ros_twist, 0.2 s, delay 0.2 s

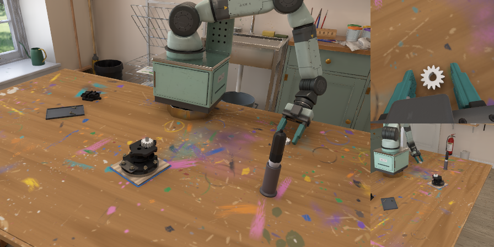R 74 420 21, 68 -20 -71, -29 -96 0, 56. Camera 1057 463 545, -80 -37 -47, -43 90 3

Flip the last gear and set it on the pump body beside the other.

twist: {linear: {x: 0.000, y: 0.000, z: 0.000}, angular: {x: 0.00, y: 0.00, z: 0.00}}
gripper: {position: 0.026}
